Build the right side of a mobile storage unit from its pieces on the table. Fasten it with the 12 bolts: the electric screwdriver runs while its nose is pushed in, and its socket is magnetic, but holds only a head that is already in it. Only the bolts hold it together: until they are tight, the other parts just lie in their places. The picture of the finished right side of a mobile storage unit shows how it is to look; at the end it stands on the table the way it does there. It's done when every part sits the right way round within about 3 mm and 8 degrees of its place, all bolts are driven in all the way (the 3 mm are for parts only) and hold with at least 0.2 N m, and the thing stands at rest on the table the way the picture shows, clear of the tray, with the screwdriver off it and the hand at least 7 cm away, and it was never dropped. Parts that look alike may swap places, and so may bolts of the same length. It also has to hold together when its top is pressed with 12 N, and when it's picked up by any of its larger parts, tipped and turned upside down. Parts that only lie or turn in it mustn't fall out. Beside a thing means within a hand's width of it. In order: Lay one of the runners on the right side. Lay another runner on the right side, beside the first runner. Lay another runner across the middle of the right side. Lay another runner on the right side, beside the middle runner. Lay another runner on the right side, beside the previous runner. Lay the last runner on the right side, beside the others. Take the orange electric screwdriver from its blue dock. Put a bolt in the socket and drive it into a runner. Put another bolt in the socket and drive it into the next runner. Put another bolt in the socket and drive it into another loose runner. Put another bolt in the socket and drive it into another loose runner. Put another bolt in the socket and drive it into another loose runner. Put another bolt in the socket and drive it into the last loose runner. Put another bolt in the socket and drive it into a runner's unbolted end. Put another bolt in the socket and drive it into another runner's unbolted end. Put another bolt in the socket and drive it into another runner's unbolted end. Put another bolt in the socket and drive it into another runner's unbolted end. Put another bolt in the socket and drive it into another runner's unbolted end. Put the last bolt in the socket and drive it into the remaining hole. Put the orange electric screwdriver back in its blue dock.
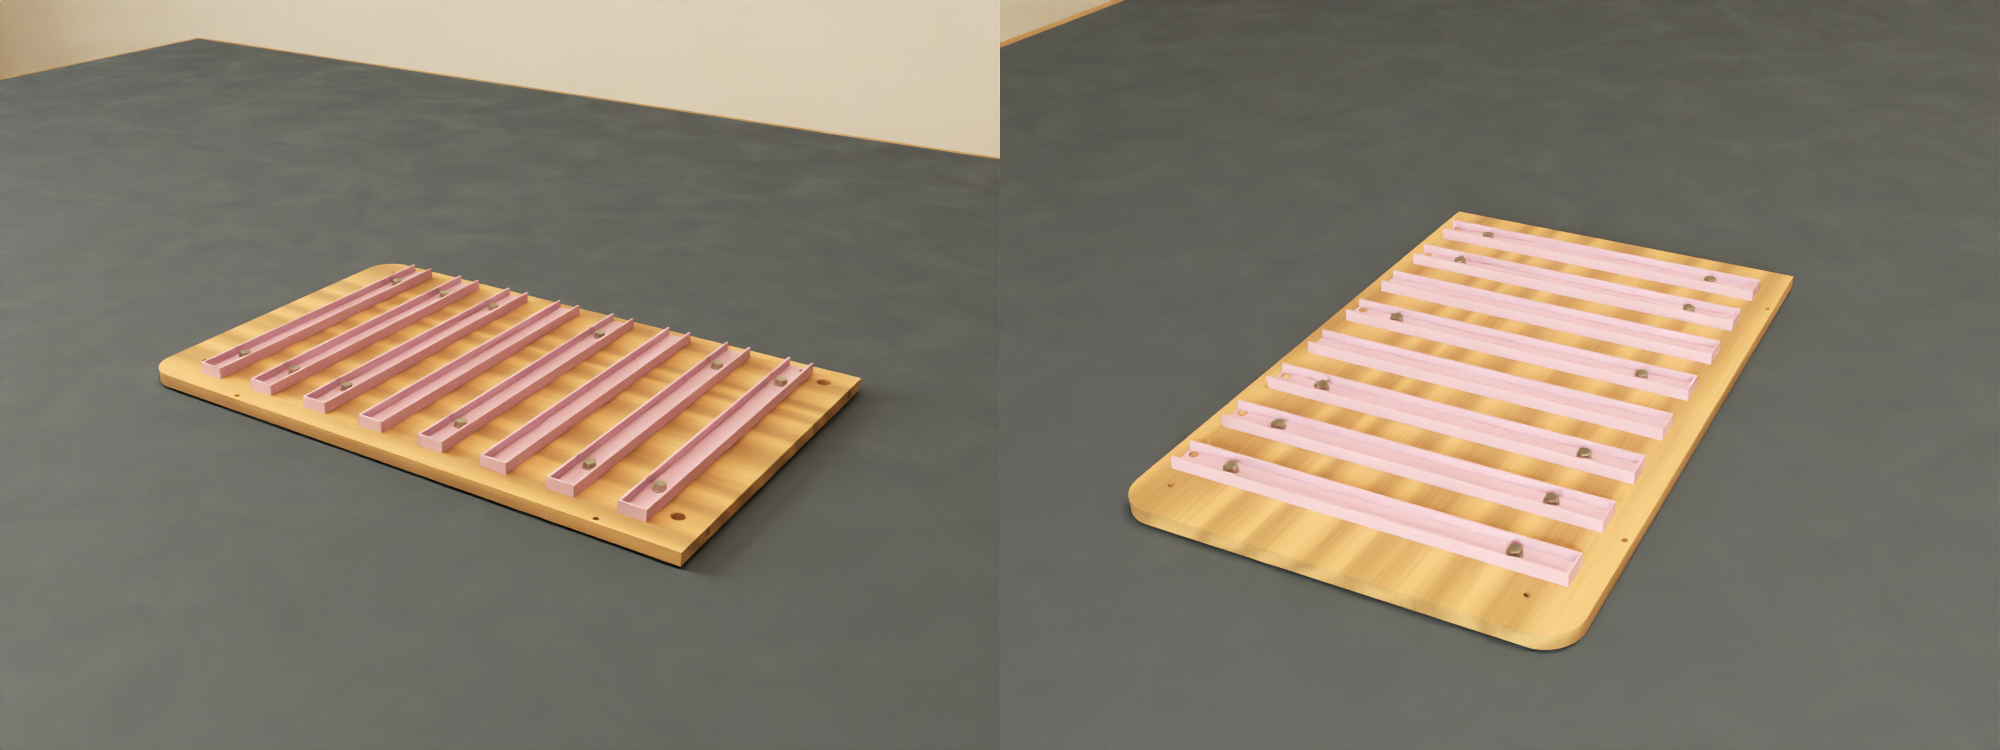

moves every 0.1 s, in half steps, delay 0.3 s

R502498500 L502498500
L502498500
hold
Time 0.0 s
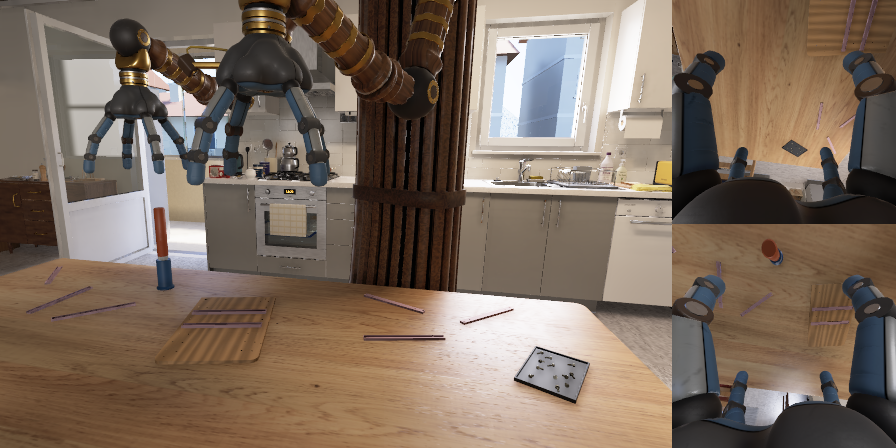C511 R383513481500600500570500429196t500390679i609500679m500609679r391500679e420460578 L475509391500600500429500571196t500610679i610500679m500390679r390500679e542472465

R504498502
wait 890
L500496500
L498494500500500502500e499498488
L496494498
L496494498498500502500e503496484
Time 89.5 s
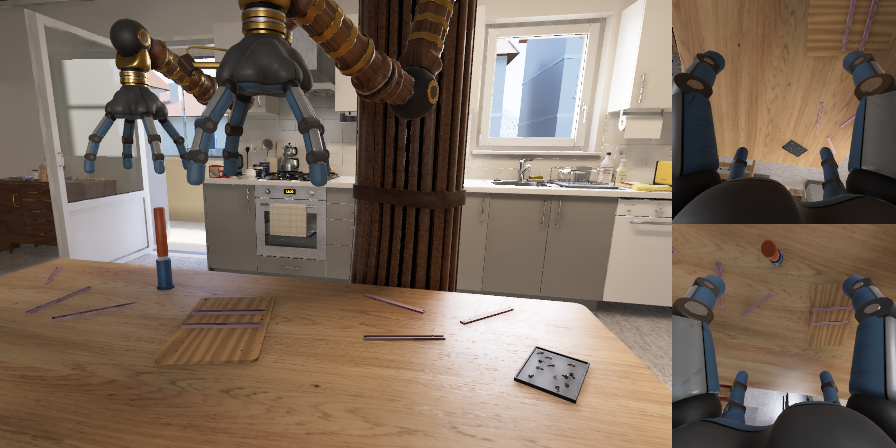C511 R383513482500600500570500429196t500390679i609500679m500609679r391500679e420460578 L475509391500600500429500571196t500610679i610500679m500390679r390500679e542472465

L496494498
L498494498500500502500e506496480
L496494500e510496477
L498494498e510496477
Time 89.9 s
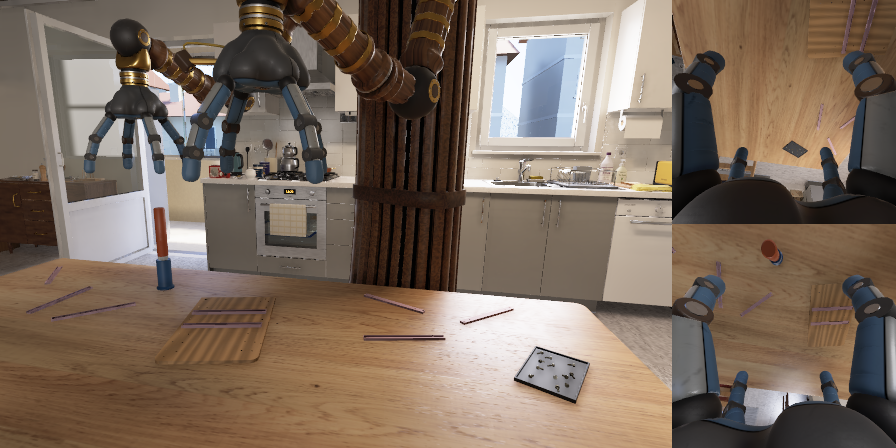C511 R383512481500600500570500429196t500390679i609500679m500609679r391500679e420460578 L474508391499600499429500571196t500610679i610500679m500390679r390500679e543472463

Le510494479
Le512496479
Le514496479
L504500500e514496479
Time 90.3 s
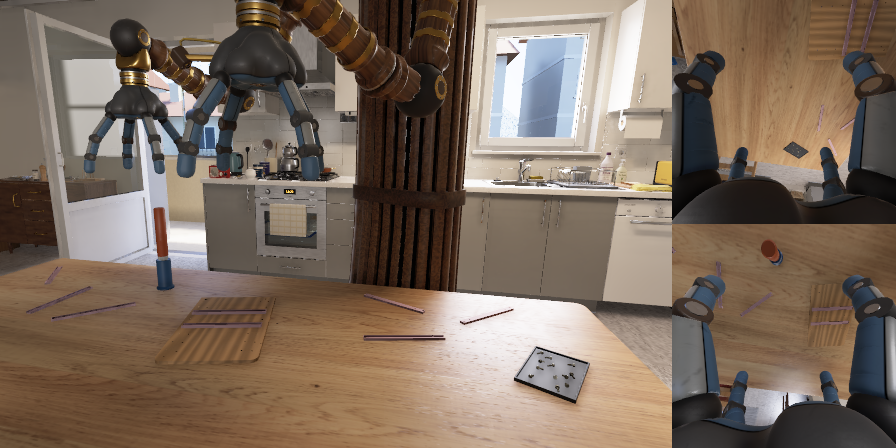C511 R383512481500600500570500429196t500390679i609500679m500609679r391500679e420460578 L473507390499600499430499571196t500610679i610500679m500390679r390500679e546472459

L506502503e514496481
L508504505e516496483
L510504505500500498500e514496483
L510506505
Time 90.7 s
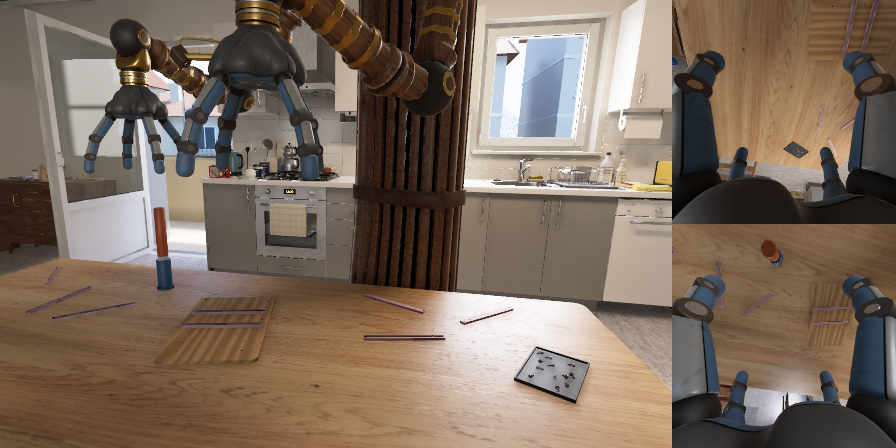C511 R383513481500600500570500429196t500390679i609500679m500609679r391500679e420460578 L473507390499600499430499571196t500610679i610500679m500390679r390500679e549471455

L508506505502500500500e509496485
L506504505502500500500
L508502503
Le503496488
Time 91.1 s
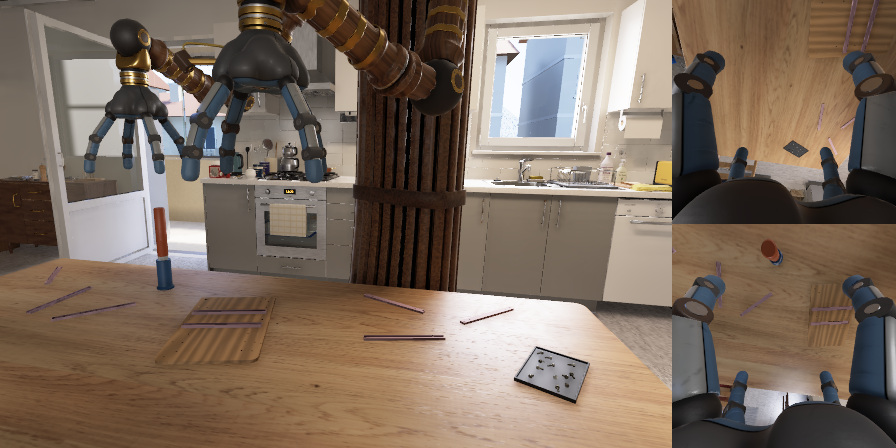C511 R383513481500600500570500429196t500390679i609500679m500609679r391500679e420460578 L474509391500600500430500571196t500610679i610500679m500390679r390500679e552471454

hold
hold
hold
hold
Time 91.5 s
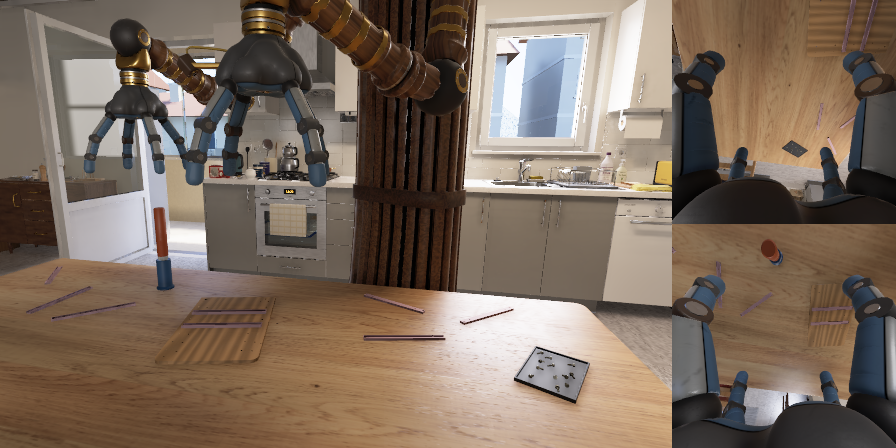C511 R383512481500600500570500429196t500390679i609500679m500609679r391500679e420460578 L475509391500600500430500571196t500610679i610500679m500390679r390500679e554471453

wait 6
Le510492477
Le519488466
Le519488466
Le519488466
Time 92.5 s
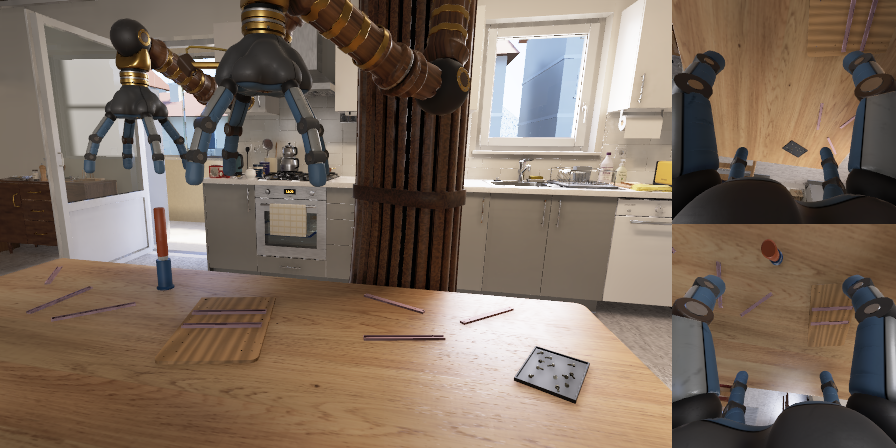C511 R383513482500600500570500429196t500390679i609500679m500609679r391500679e420460578 L475509391500600500430500571196t500610679i610500679m500390679r390500679e555470451

Le519486462
Le520482460
Le522480458
Le529474446
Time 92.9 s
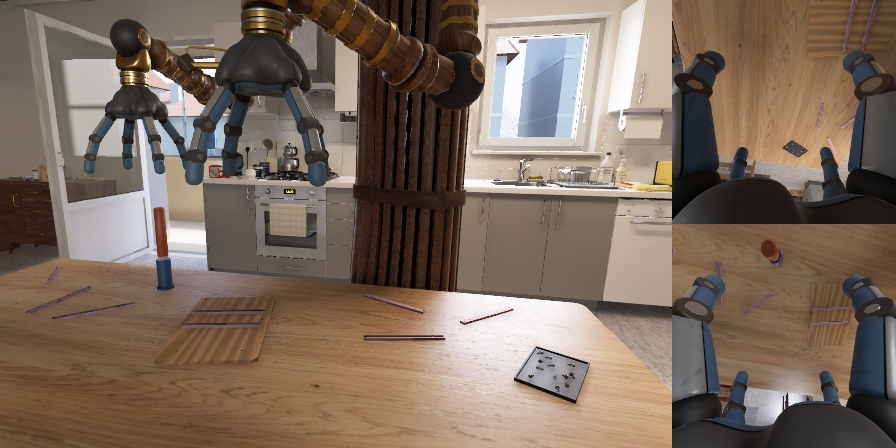C511 R383513481500600500570500429196t500390679i609500679m500609679r391500679e420460578 L475509391500600500429500571196t500610679i610500679m500390679r390500679e560468445

Le524474450
L502498500502500500500e520474452
L502498500e520470450
Le522468452
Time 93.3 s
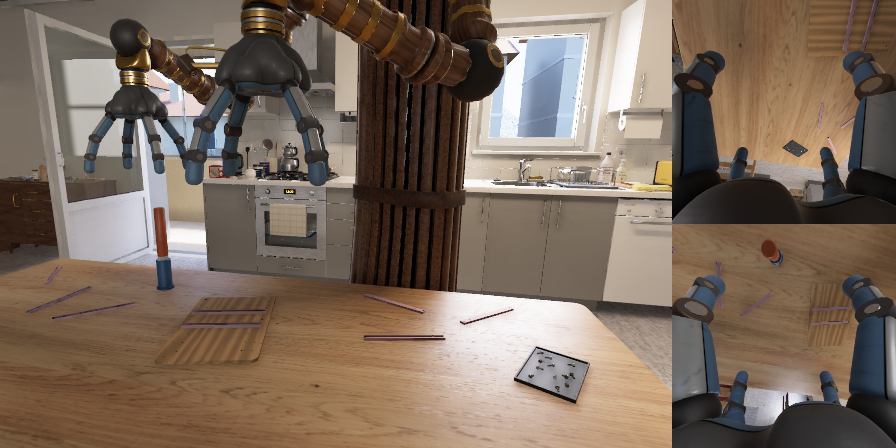C511 R383513481500600500570500429196t500390679i609500679m500609679r391500679e420460578 L475509391500600500430500571196t500610679i610500679m500390679r390500679e566465437

Le522464450
Le520462450
Le518460449
Le516458449
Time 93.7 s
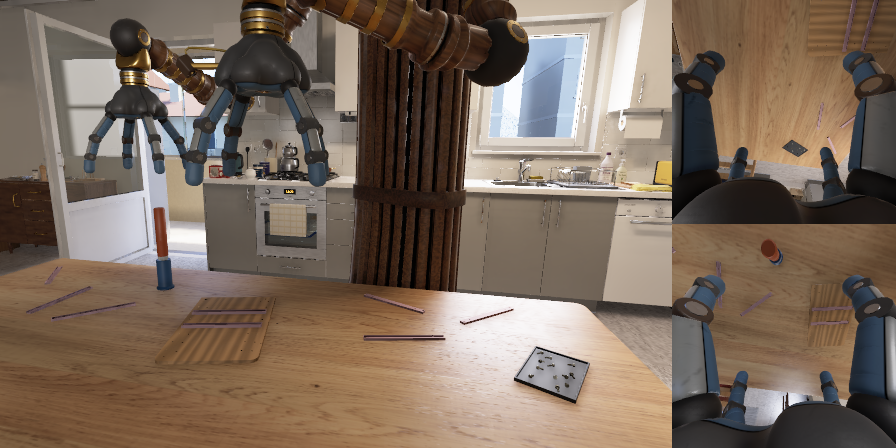C511 R383512481500600500570500429196t500390679i609500679m500609679r391500679e420460578 L475509391500600500429500571196t500610679i610500679m500390679r390500679e572458427

Le515454449
Le511452449
Le509450449
L502498502e506446450
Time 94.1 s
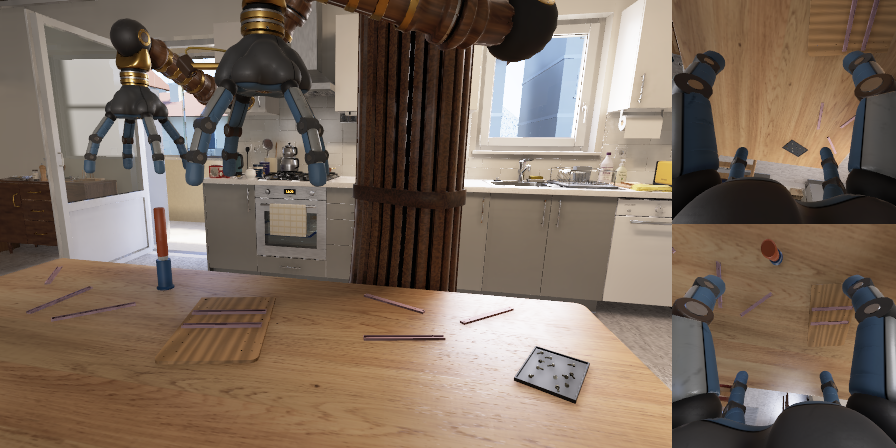C511 R383512481500600500570500429196t500390679i609500679m500609679r391500679e420460578 L475509391500600500429500571196t500610679i610500679m500390679r390500679e576449416

Le504444452
Le500442454
Le496442455
Le494440457
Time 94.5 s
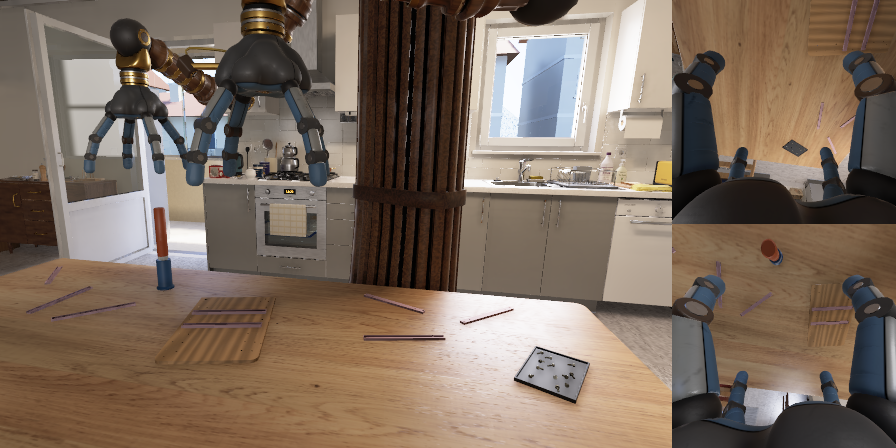C511 R383512481500600500570500429196t500390679i609500679m500609679r391500679e420460578 L475509391500600500429500571196t500610679i610500679m500390679r390500679e579437406

Le490438459
Le489444465
hold
hold
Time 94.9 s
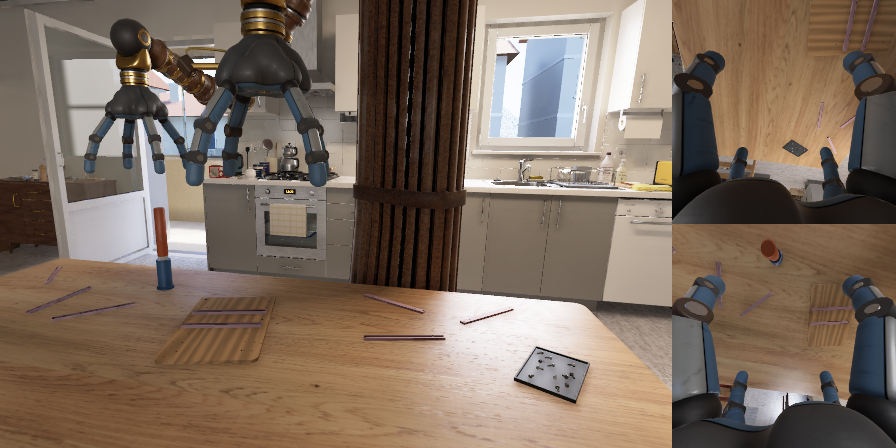C511 R383512481500600500570500429196t500390679i609500679m500609679r391500679e420460578 L475509391500600500429500571196t500610679i610500679m500390679r390500679e579424396

hold
hold
hold
hold
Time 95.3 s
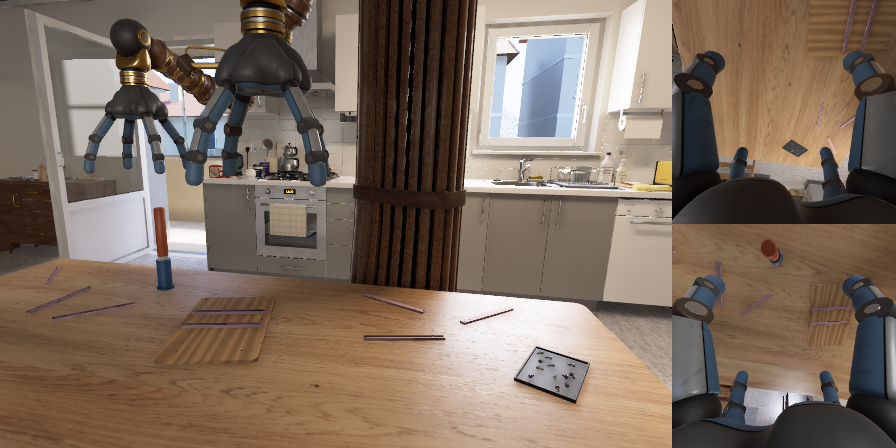C511 R383512481500600500570500429196t500390679i609500679m500609679r391500679e420460578 L475509391500600500429500571196t500610679i610500679m500390679r390500679e578420394

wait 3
Li503500499r497500499
Li513500495r487500495
Li523500489r477500489
Li529500483r471500483
Li523500484r477500484
Li514500489r486500489
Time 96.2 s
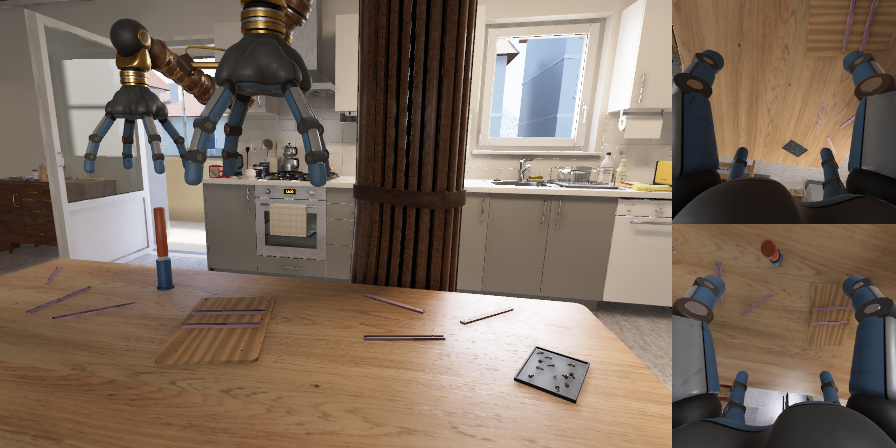C511 R383512481500600500570500429196t500390679i609500679m500609679r391500679e420460578 L475509391500600500429500571196t500610679i617500676m500390679r383500676e578420394

Li507500494r493500494
hold
hold
hold
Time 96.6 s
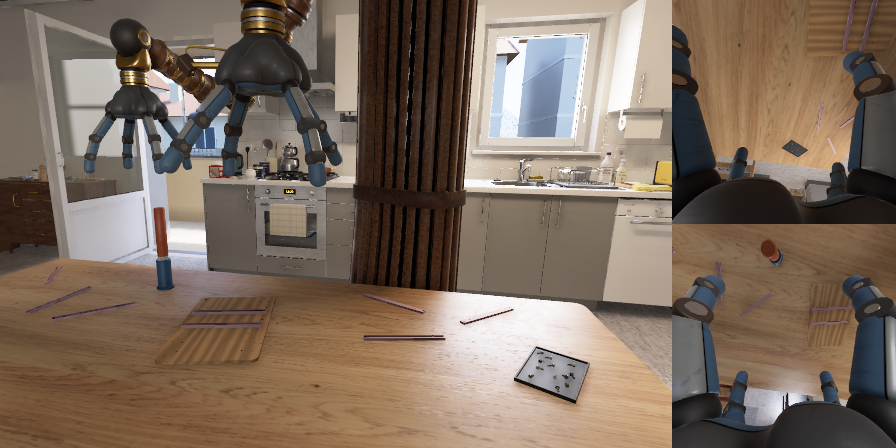C511 R383512481500600500570500429196t500390679i609500679m500609679r391500679e420460578 L475509391500600500429500571196t500610679i645500658m500390679r355500659e578420394

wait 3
Re482488500
Re465474509
Re455466514
Re453464514
